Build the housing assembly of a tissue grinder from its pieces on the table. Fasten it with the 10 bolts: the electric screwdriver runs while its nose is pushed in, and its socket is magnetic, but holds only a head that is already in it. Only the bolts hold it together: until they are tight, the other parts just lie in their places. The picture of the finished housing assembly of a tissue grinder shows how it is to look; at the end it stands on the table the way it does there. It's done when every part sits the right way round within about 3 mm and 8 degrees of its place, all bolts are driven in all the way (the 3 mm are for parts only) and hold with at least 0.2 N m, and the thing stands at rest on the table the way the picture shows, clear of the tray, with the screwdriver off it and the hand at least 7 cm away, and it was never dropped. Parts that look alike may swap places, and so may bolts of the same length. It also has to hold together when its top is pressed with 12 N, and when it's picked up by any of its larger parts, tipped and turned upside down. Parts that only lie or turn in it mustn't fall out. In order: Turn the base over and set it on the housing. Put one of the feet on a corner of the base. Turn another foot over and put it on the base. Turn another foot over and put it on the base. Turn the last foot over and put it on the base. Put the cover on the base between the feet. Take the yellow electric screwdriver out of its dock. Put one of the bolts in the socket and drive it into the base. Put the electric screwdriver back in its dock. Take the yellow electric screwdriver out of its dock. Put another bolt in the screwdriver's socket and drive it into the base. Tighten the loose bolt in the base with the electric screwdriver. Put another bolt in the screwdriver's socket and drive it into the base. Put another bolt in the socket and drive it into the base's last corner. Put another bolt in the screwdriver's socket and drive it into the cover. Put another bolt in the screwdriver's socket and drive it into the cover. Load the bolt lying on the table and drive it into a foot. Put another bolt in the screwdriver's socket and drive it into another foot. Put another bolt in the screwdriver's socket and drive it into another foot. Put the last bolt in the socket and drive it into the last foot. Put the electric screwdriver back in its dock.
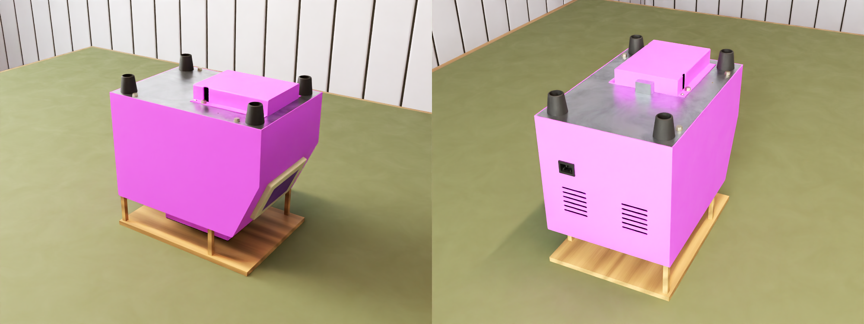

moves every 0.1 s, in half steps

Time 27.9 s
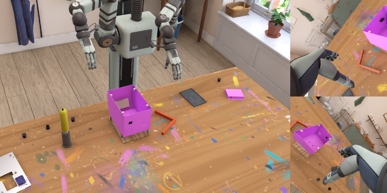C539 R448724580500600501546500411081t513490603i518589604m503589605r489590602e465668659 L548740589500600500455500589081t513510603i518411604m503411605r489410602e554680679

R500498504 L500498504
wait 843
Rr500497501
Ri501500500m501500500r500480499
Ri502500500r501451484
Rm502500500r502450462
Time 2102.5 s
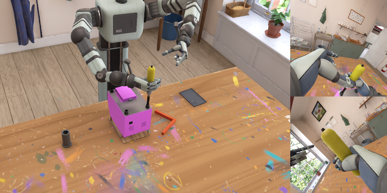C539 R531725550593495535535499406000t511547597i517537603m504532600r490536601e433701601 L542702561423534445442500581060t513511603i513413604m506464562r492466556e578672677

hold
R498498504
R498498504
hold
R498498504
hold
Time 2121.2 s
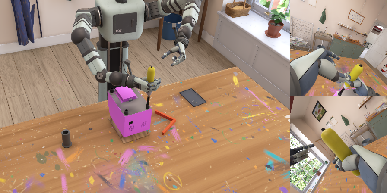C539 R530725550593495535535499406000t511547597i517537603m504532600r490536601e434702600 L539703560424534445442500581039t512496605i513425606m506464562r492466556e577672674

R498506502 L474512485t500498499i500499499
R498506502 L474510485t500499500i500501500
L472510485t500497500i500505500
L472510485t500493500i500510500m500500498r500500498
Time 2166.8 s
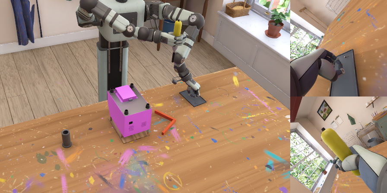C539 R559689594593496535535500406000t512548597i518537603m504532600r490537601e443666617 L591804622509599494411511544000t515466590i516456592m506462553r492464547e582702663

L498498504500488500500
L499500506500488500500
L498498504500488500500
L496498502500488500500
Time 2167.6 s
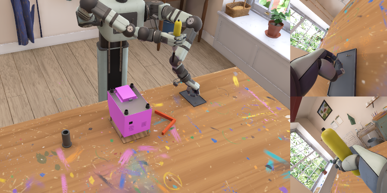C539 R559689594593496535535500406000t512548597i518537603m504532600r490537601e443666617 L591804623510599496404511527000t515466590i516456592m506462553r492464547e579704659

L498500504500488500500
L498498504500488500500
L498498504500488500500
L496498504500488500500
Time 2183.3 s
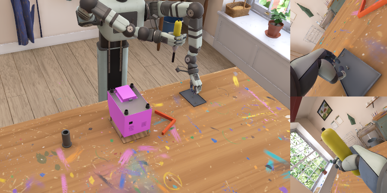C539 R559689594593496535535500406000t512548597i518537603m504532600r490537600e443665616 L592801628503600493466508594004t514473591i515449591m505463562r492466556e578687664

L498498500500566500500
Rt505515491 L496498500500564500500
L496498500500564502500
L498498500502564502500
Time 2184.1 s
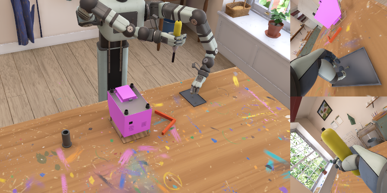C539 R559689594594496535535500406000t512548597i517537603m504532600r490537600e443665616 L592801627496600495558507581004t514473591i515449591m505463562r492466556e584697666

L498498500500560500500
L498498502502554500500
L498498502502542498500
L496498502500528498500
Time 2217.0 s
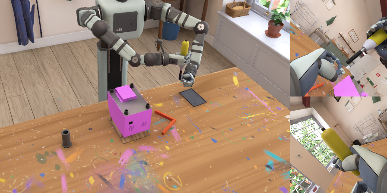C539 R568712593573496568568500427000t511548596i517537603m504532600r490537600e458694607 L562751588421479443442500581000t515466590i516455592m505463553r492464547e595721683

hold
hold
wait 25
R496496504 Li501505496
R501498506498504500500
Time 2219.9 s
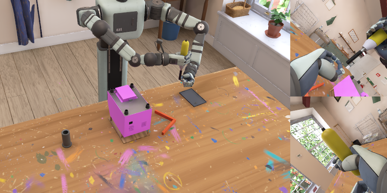C539 R568712593573496568568500427000t511548596i517537603m504532600r490537600e458694607 L562751588421479443442500581000t515466590i516455592m505463553r492464547e595721683

R505498510498506500500
R509498513498510502500
R511498513500512502500 Li501505497
R509500511500510500500
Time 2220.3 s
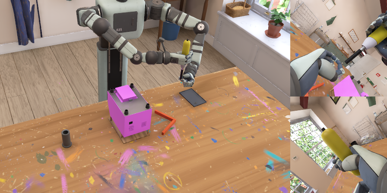C539 R570712594577497564564500423000t511548596i517537603m504532600r490537600e458691608 L562751588421479443442500581000t515466590i516455591m505463553r492464547e595721683

R505500510498506500500
R500500504 L496496500
hold
hold
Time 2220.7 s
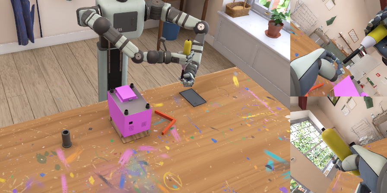C539 R572713595579497561561500421000t511548596i517537603m504532600r490537600e459691609 L562751587421479443442500581000t515466590i516455591m505463553r492464547e595721683

R496498502
hold
hold
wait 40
R494498503
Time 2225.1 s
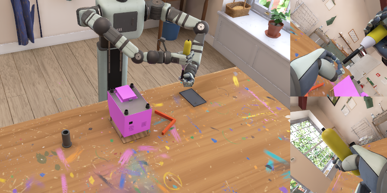C539 R572713595579497561561500421000t511548596i517537603m504532600r490537600e459691609 L562751588421479443442500581000t515466590i516455591m505463553r492464547e595721683

R494500503
hold
R496500502
hold
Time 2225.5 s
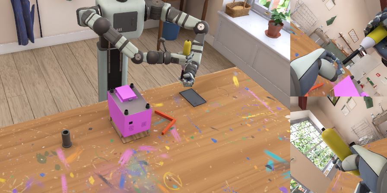C539 R572713595579497561561500421000t511548596i517537603m504532600r490537600e459691609 L562751588421479443442500581000t515466590i516455591m505463553r492464547e595721683

hold
hold
R496498502
hold
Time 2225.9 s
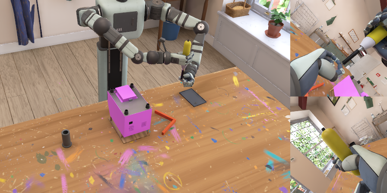C539 R572713595579497561561500421000t511548596i517537603m504532600r490537600e459691609 L562751588421479443442500581000t515466590i516455591m505463553r492464547e595721683

hold
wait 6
R496496502
R496494502
R496492502
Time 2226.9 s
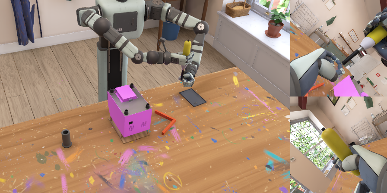C539 R572713595579497561561500421000t511548596i517537603m504532600r490537600e459691609 L562751587421479443442500581000t515466590i516455591m505463553r492464547e595721683

R496490502
R496492502500500500500
R496494502
hold
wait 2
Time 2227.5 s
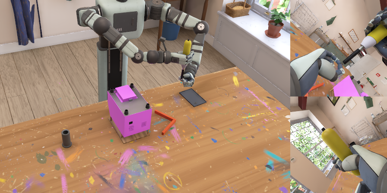C539 R572712595579496561561500421000t511548596i517537603m504532600r490537600e459691609 L562751588421479443442500581000t515466590i516455591m505463553r492464547e595721683

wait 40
R496498502
R498500500
R498500500
R496500502
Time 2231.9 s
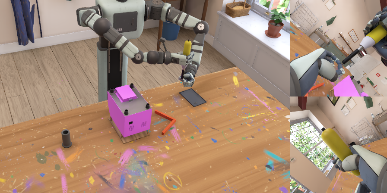C539 R572713595579496561561500421000t511548596i517537603m504532600r490537600e459691609 L562751588421479443442500581000t515466590i516455591m505463553r492464547e595721683

hold
R496500502
hold
R496500502
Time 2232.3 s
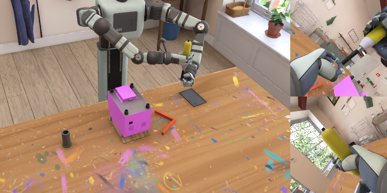C539 R572714595579496561561500421000t511548596i517537603m504532600r490537600e459691609 L562751588421479443442500581000t515466590i516455591m505463553r492464547e595721683

hold
hold
hold
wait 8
R496498502
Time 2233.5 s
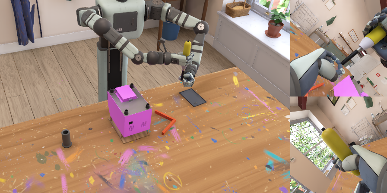C539 R572714595579496561561500421000t511548596i517537603m504532600r490537600e459692609 L562751588421479443442500581000t515466590i516455591m505463553r492464547e595721683

hold
hold
R496498502
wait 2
R496496502
R496494502
R496490502
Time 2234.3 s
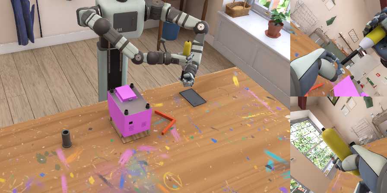C539 R572714595579496561561500421000t511548596i517537603m504532600r490537600e459692609 L562751587421479443442500581000t515466590i516455591m505463553r492464547e595721683

R496488502 Lt500495497
R496488502
R496490502
hold
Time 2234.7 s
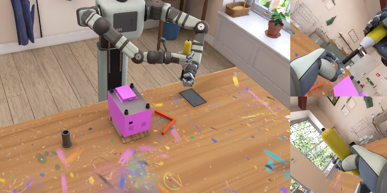C539 R572713595579496561561500421000t511548596i517537603m504532600r490537600e459691609 L562750587421479443442500581000t515466590i516455591m505463553r492464547e595721683

hold
hold
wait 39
L498500502t500497498i501503498
Lt500499500i500501500
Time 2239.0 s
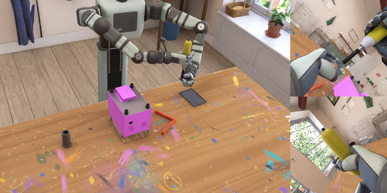C539 R572713595579496561561500421000t511548596i517537603m504532600r490537600e459691609 L562751588421479443442500581000t515466590i516455591m505463553r492464547e595721683

Lt500501500i500499500
hold
Lt500502500i500498500
Lt500504500i499495500m500501503r500501503
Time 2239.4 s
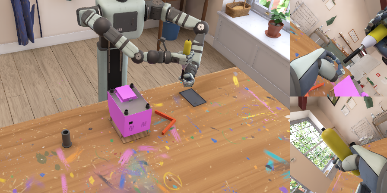C539 R572712595579496561561500421000t511548596i517537603m504532600r490537600e459691609 L562751588421479443442500581000t515468590i516454591m505463553r492464547e595721683

Lt500507500i499493500m500500505r500501504
Lm500500505r500501504
Lm500500505r500501505
Lm500500504
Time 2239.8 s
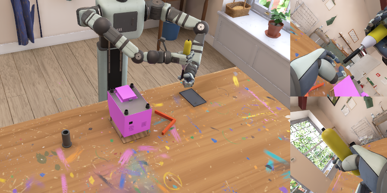C539 R572712595579496561561500421000t511548596i517537603m504532600r490537600e459691609 L562751588421479443442500581006t515474590i515447591m505463559r492465552e595721683

Lm500500503r500501503
hold
Lm500500501
Lr500500501
L501498506
L509502513
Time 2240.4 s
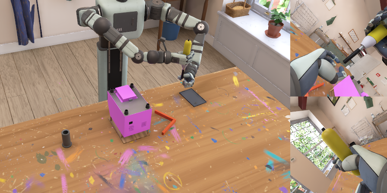C539 R572712595579496561561500421000t511548596i517537603m504532600r490537600e459691609 L562751588421479443442500581006t515474590i515447591m505463562r492466555e595721683

L516504516
R496496502 L516502516
L511500513
hold
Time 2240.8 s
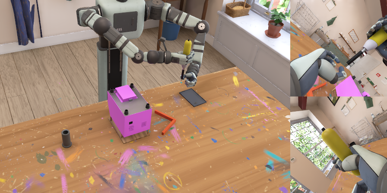C539 R572712595579496561561500421000t511548596i517537603m504532600r490537600e459691609 L566752591421479443442500581006t515474590i515447591m505463562r492466556e596722685

L498498502
hold
hold
hold
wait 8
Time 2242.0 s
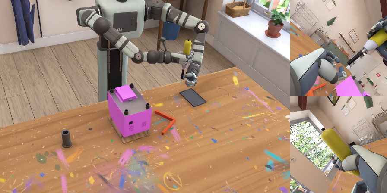C539 R572712595579496561561500421000t511548596i517537603m504532600r490537600e459691609 L566752591421479443442500581006t515474590i515447591m505463562r492466556e596722685

hold
hold
hold
hold
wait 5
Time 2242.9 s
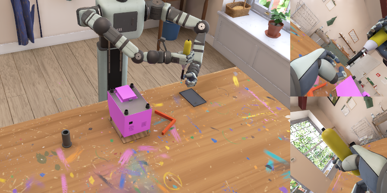C539 R572712595579496561561500421000t511548596i517537603m504532600r490537600e459691609 L566752591421479443442500581006t515474590i515447591m505463562r492466556e596722685

hold
hold
hold
hold
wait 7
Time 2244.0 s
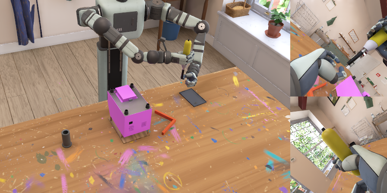C539 R572712595579496561561500421000t511548596i517537603m504532600r490537600e459691609 L566752591421479443442500581006t515474590i515447591m505463562r492466556e596722685

hold
hold
hold
hold
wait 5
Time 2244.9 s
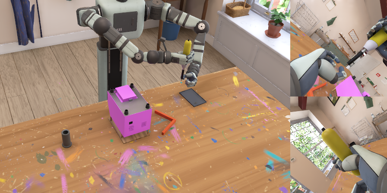C539 R572712595579496561561500421000t511548596i517537603m504532600r490537600e459691609 L566752591421479443442500581006t515474590i515447591m505463562r492466556e596722685

hold
hold
hold
hold
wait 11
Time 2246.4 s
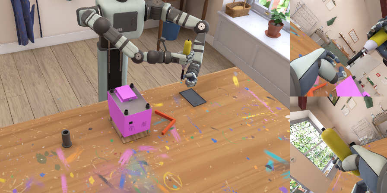C539 R572712595579496561561500421000t511548596i517537603m504532600r490537600e459691609 L566752591421479443442500581006t515474590i515447591m505463562r492466556e596722685

hold
hold
hold
hold
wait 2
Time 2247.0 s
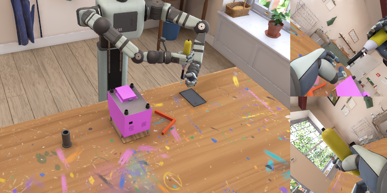C539 R572712595579496561561500421000t511548596i517537603m504532600r490537600e459691609 L566752591421479443442500581006t515474590i515447591m505463562r492466556e596722685

hold
hold
hold
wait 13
R488496501
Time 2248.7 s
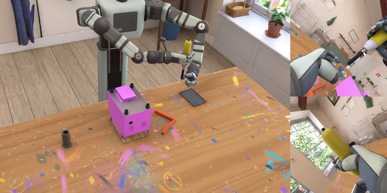C539 R572712595579496561561500421000t511548596i517537603m504532600r490537600e459691609 L566752591421479443442500581006t515474590i515447591m505463562r492466556e596722685

R478496500500502500500
R462496498500506500500 L496498502
R447498498498506500500
R431498495498508500500 L496496502
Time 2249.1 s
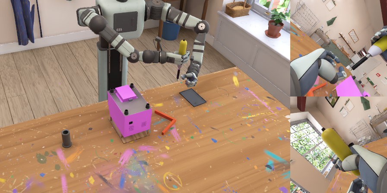C539 R565712594581496559559500419000t511548596i517537603m504532600r490537600e453687607 L566752591421479443442500581006t515474590i515447591m505463562r492466556e596722685

R421502494498508502500 L494492503
R417500495498508502500 L484480502504502496500
R417500497500510500500 L474468503505504491500
R417498497500510500500 L462452504507508487500
